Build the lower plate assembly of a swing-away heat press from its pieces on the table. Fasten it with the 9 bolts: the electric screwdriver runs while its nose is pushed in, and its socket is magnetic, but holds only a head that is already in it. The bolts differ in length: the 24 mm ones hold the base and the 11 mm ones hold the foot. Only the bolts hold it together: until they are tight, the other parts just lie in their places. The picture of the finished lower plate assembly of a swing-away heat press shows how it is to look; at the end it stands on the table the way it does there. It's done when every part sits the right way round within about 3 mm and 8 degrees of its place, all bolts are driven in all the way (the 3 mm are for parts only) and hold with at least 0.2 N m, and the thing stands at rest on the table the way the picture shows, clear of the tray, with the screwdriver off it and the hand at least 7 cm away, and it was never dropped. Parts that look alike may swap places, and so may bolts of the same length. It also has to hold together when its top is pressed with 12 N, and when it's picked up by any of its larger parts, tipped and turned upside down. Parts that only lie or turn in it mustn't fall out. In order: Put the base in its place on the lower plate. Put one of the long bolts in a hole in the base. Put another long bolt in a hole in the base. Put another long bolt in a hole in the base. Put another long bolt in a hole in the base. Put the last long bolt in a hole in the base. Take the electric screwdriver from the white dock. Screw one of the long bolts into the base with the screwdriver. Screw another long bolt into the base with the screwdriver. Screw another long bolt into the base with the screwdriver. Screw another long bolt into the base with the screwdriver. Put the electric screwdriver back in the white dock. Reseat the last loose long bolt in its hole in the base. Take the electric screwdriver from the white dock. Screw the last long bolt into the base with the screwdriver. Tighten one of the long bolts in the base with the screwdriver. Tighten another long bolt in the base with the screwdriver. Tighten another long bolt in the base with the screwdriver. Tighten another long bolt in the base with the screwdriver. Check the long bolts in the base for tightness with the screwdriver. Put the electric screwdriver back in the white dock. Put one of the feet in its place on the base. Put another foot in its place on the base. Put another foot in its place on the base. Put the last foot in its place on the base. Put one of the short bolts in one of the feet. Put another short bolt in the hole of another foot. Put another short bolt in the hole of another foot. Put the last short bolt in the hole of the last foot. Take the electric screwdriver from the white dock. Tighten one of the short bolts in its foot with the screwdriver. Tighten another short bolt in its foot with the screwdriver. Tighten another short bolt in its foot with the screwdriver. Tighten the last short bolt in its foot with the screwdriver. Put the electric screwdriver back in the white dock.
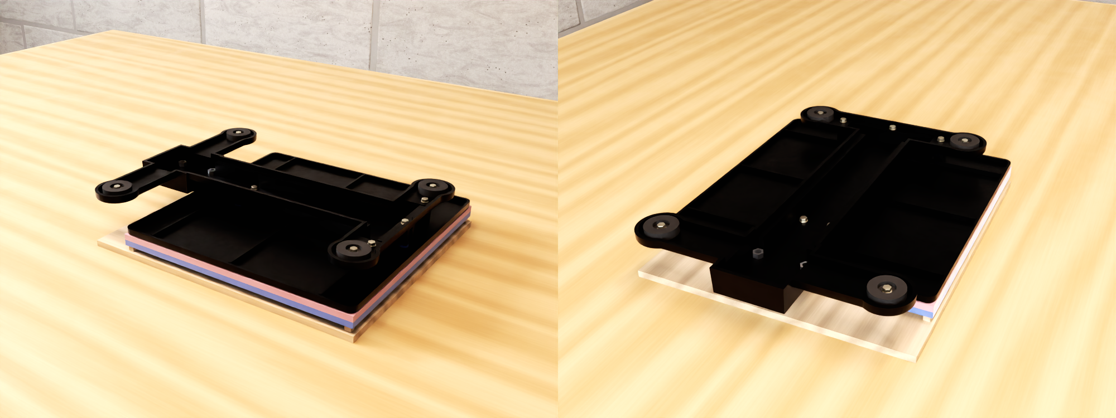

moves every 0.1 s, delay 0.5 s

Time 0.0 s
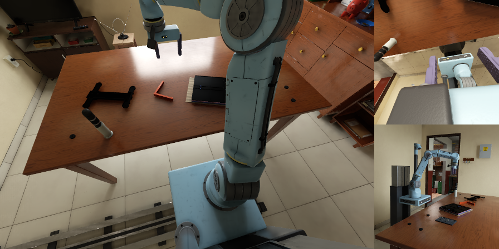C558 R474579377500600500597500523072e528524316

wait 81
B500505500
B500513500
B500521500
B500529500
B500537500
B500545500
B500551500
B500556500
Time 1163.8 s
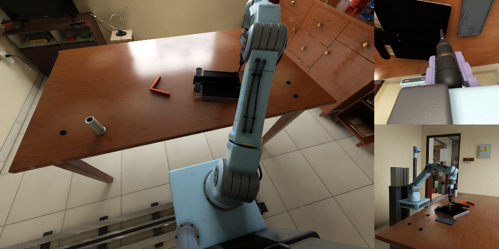C557 R574609430500600499597500523033e554553351

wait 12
R500499500
R500495500
R495489499
R487482498
R474486496
R462495495
R454499494
R452498493
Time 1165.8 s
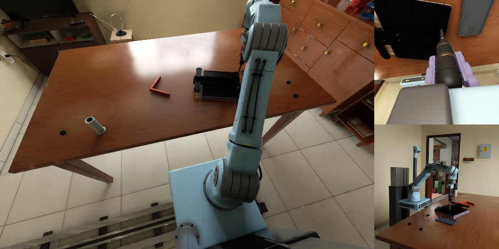C558 R572607429500600499597500523033e553553351

R453498493
R454498493
R459499494
R466501495
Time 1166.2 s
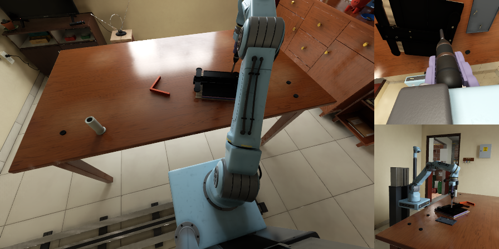C558 R558604428500600499597500523033e545547347

R478504497
R490506499
R498506500
R500504500
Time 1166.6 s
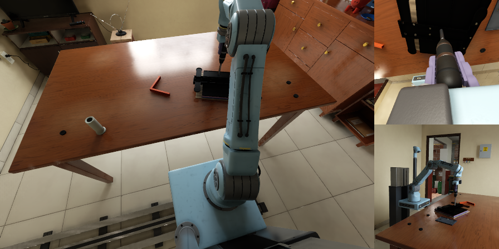C558 R539604425500600499597500523033e536543344

hold
hold
hold
hold
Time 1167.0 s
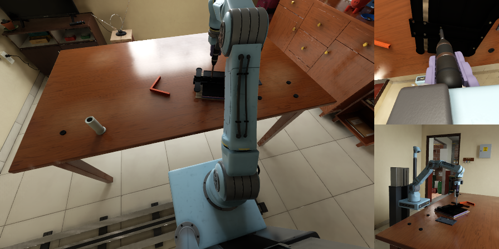C558 R533607424500600499597500523033e533543344

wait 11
R500501500
R500505500
R501508500
R501508500
R500507500
hold
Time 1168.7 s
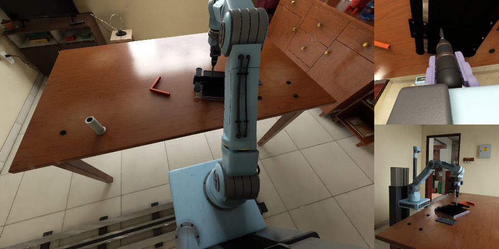C558 R533607424500600499597500523033e533543344

R500501500
hold
hold
hold
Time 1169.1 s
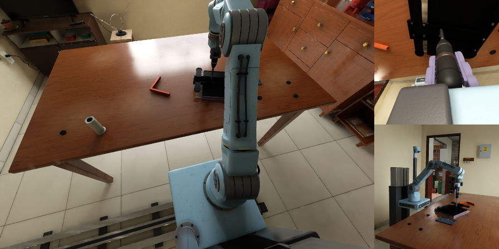C558 R533611424500600499597500523033e533544344

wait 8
R500501500
R499504500
R499506500
R500507500
R500506500
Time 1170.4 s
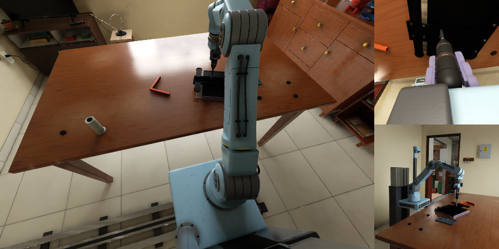C558 R533611424500600499597500523033e534544345

hold
hold
R501505500
R501506500
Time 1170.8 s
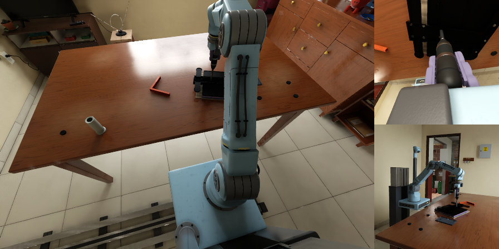C557 R533613424500600499597500523033e533544345

R501505500
hold
R500505500
hold
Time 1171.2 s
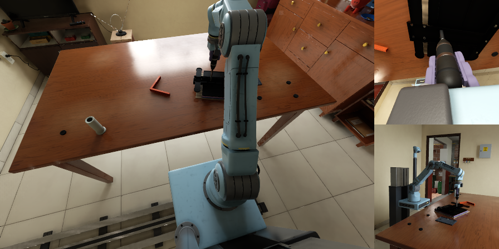C557 R533613424500600500597500523033e533544345

hold
hold
hold
hold
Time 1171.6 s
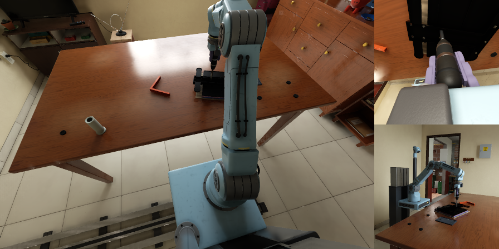C557 R533613424500600500597500523033e533544345

hold
hold
R501503500
R500501500
R500500500
R500501500
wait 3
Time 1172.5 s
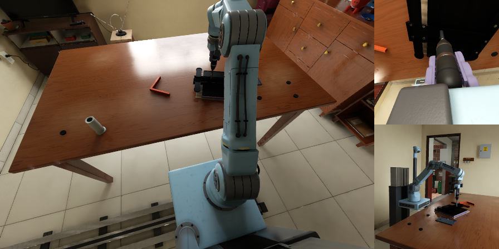C557 R533613424500600500597500523033e533544345

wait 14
R500500500
R500495500
R500487499
R501477498
R500478494
R499488485
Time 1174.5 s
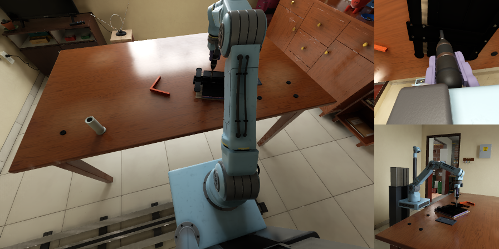C558 R533613424500600499597500523033e533544345

R498497481
R499503488
R499506497
R500504500
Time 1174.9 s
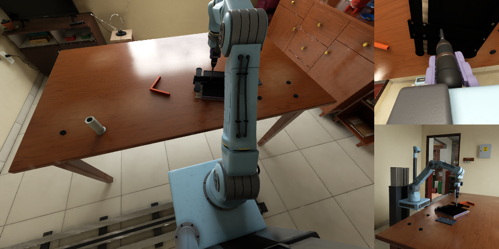C558 R533606423500600499597500523033e533542343

R500501500
hold
hold
hold
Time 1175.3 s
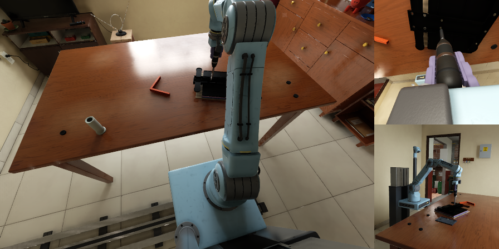C558 R533607418500600499597500523033e533538339

hold
hold
hold
hold
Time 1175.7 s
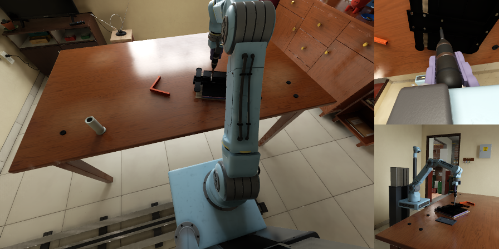C558 R533607418500600499597500523033e533538339

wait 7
R500501501
R500505501
R500508501
R500508500
R500506500
R500504500
hold
hold
hold
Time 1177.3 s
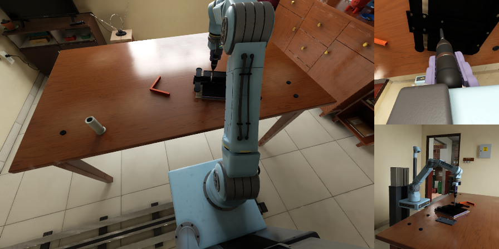C558 R532610419500600499597500523033e533539340

hold
hold
hold
hold
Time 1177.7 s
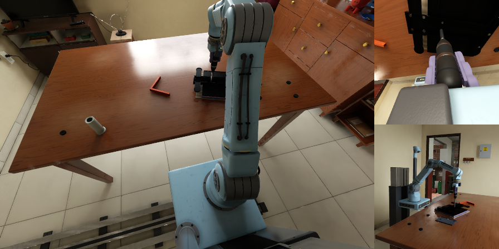C558 R532611419500600499597500523033e533539340

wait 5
R500502499
R500504499
R500505499
R500506499
hold
R500504500
R501504500
R501504500
hold
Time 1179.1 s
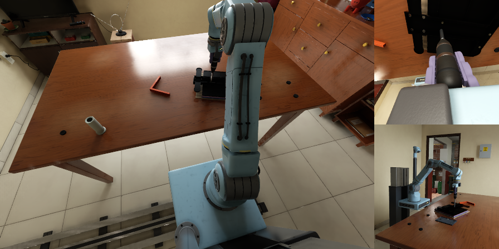C557 R533613419500600499597500523033e533539340

R500505500
hold
hold
R501505500
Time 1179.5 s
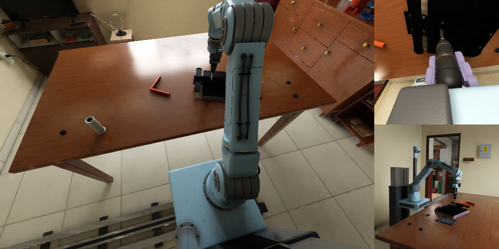C557 R533613419500600499597500523033e533539340

hold
hold
hold
hold
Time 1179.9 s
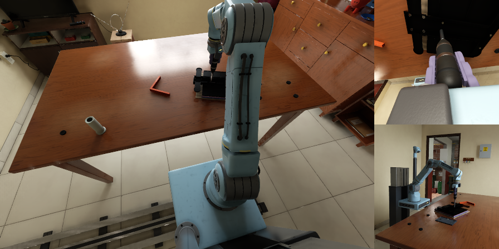C557 R532613418500600499597500523033e533540340

hold
hold
R501503500
R501500500
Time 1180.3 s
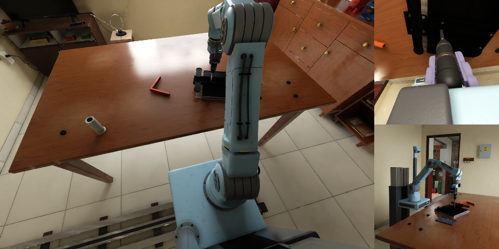C557 R532613418500600500597500523033e533540340

R501499500
hold
hold
R500502500
hold
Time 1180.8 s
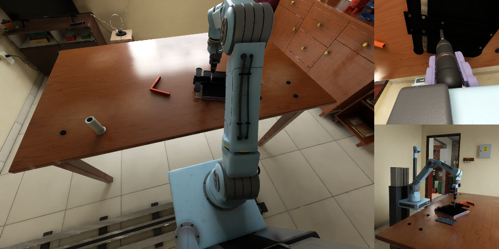C557 R533613418500600499597500523033e533539340

hold
hold
hold
hold
hold
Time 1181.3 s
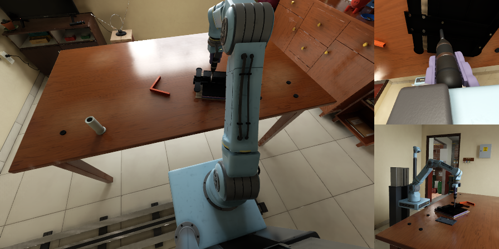C558 R532613418500600499597500523033e533539340

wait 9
R501499500
R501495500
R500487500
R500478499
R500480500
R500487500
R500493500
R500496500
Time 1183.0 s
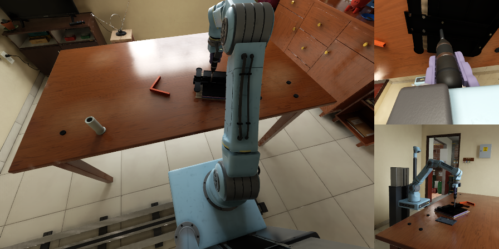C558 R533610418500600499597501523033e533539340

hold
R500499500
hold
hold
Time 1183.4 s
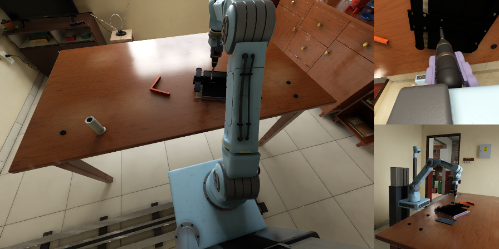C558 R533604418500600499597500523033e533538338

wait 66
R499499499
R495498497
R488497493500499500500
R477495487500497500500
R467492481500496500500
R461491477500496499500
R457491475500495499500
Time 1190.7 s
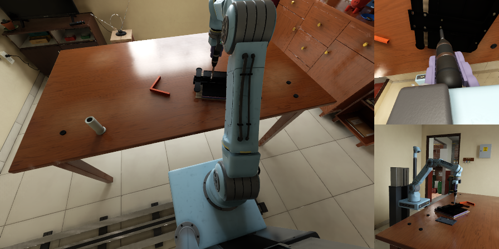C558 R532604418500600499597500523033e533538338

R456491474500495500500
R455490474500495500500
R454490474500495500500
R454490474500495500500
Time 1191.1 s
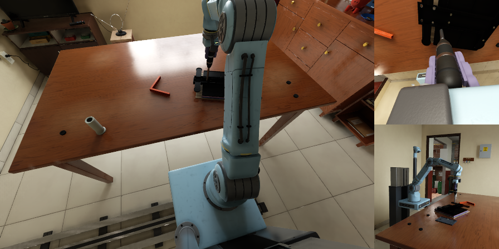C558 R521602412500600499596500527033e528533332

R455489474500494500500
R455490474500492500500
R455490474500491500500
R455490474500490500500
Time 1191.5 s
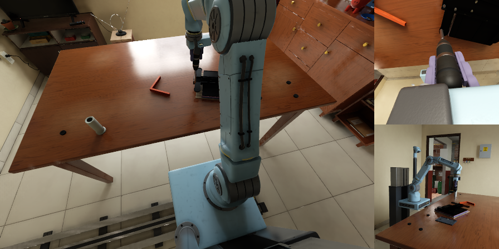C558 R502598401500600499594500534033e521528323

R455490474500489500500
R456491474500487500500
R456491474500486500500
R456491474500486500500
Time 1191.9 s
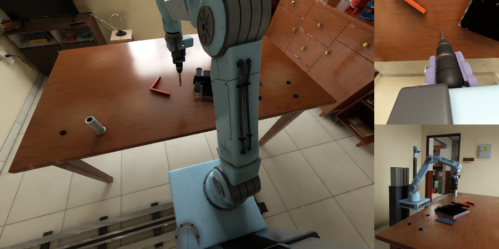C558 R482594390501600500590500543033e516526317

R456490474500486500500
R456490473500486500500
R455491474500486500500
R455491474500486500500
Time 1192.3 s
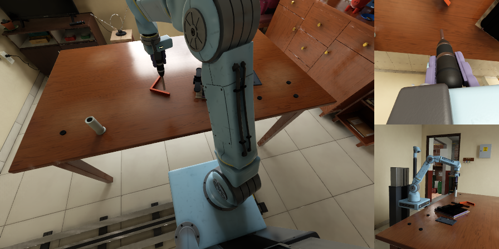C558 R463590378501600500581499559033e510526314

R455491474500485500500
R455490474500485500500
R456490474500486500500
R456491474500486500500
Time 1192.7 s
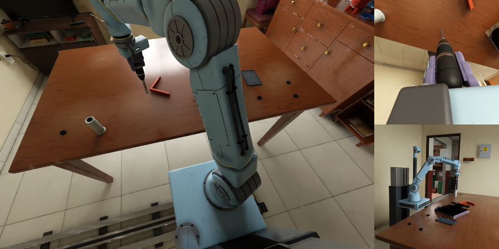C558 R443587367501600500567499575033e502528312

R455491474500486500500
R456491474500486500500
R460493477500488501500
R465493480500489501500
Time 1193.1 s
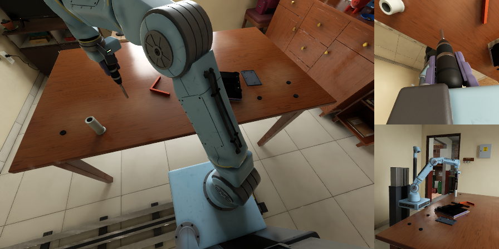C558 R421582355501600500547499588033e490534312

R470495483500490500500
R476500486500493500500
R483504490500495500500
R486504493500495500500
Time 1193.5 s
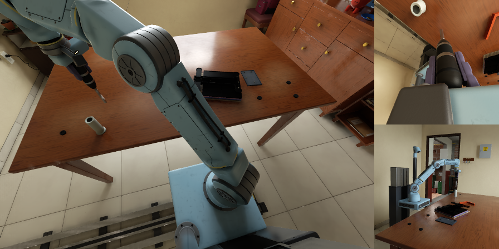C558 R405579345501600500530499595033e475544310

R486505492500495500500
R490510494e492509498
R497513498
R501512500
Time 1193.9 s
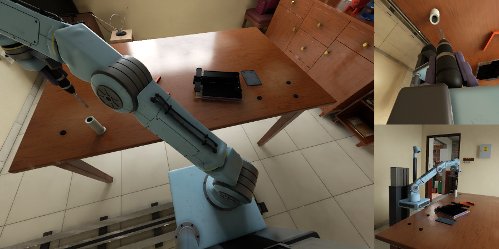C558 R393578338501600500517500598033e462556308

R500514499500500500500
R499513499
R500511500
R501507500
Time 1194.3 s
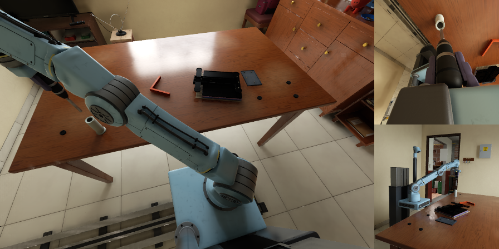C558 R388582335501600500512500599033e458560307

hold
hold
hold
hold
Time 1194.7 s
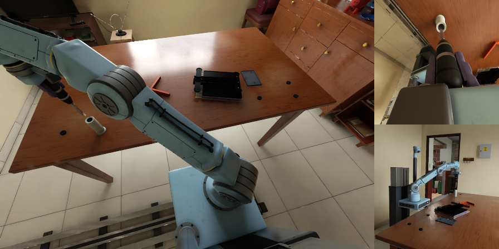C558 R388588335501600500512500599033e462557308

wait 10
R501502501
R501507501
R502513501500500501500
R502519501
R503523501
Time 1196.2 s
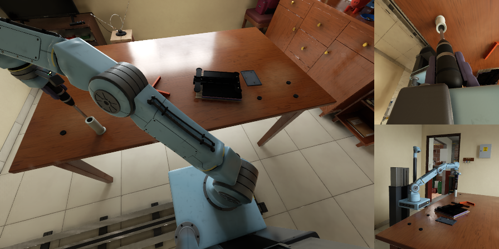C558 R388590335501600500512500599033e462556308

R501526500
R500526500
R500527500
R500527499
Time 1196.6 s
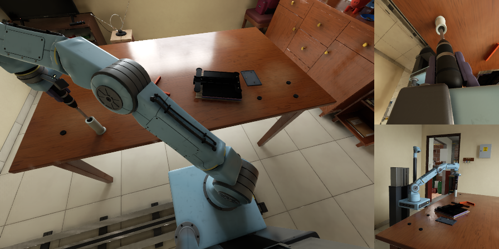C558 R388595336500600500512500599033e465553310

R500526499
R500523500
R500516501
R500509500
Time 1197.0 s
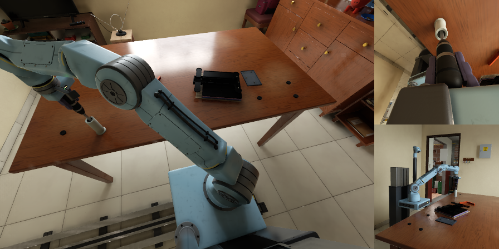C558 R389609336501600500512500599033e466553312

R500505500
R501503500
R500502501
R500501501
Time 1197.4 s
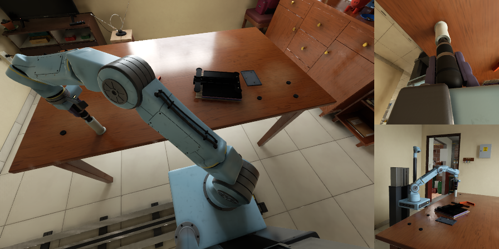C558 R388618336501600500512500599033e466555313

hold
hold
hold
hold
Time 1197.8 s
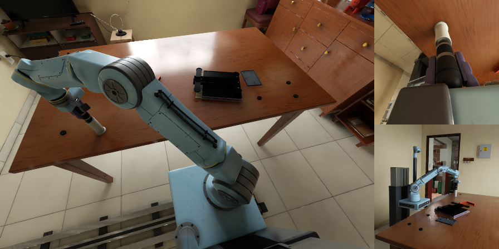C558 R389619336501600500512500599033e466555314

R500501501501500500519
hold
hold
R500501501500500500500
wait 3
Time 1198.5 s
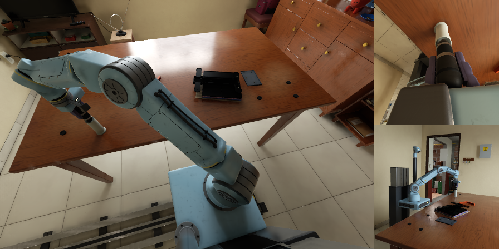C557 R388619336501600500512500599046e466555313

hold
hold
hold
hold
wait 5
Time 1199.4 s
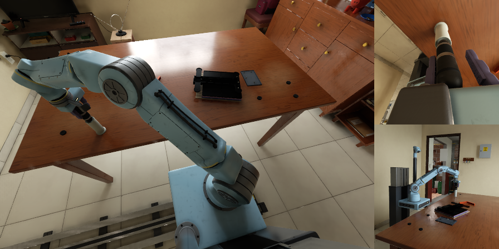C558 R388619336500600500512500599052e466555314

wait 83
R500501499
R500500498
R499496497
R499487497
R500478499
R501471500
R500469499
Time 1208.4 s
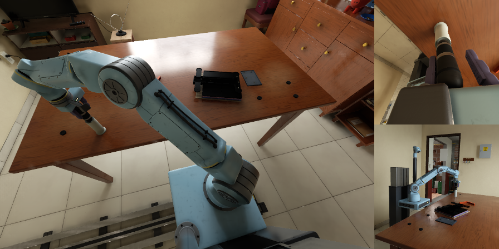C558 R389619335501600500512500599052e466555313

R500468499
R500473500
R500481500
R499491500
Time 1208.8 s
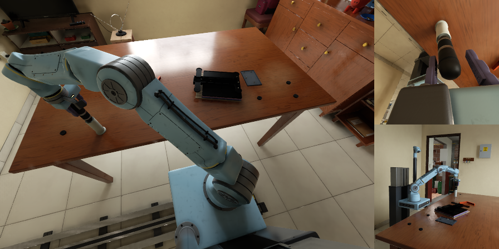C558 R389609335500600500512500599052e466553312

R499496500
hold
hold
hold
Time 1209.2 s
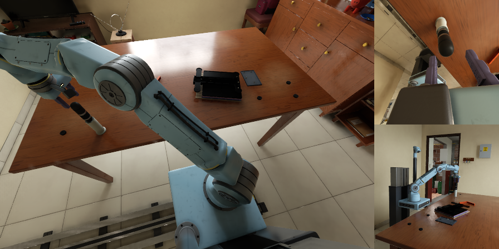C558 R388599335500600500512500599052e466552310

R500500500
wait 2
B500505500
B500514500
B500525500
B500535500
B500543500
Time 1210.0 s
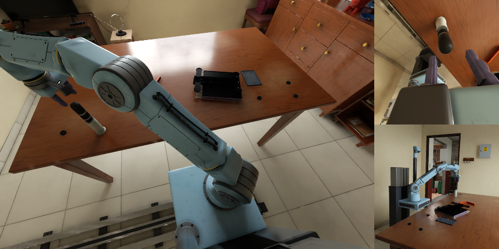C558 R388598335501600500512500599052e466553309

B500551500
B500557500
B500561499
B500565499
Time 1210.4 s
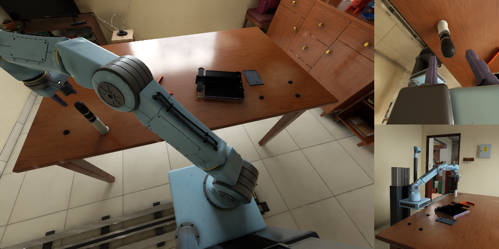C558 R388598335500600500512500599052e463553309

B500566500
B500566500
B500564500
B500560500
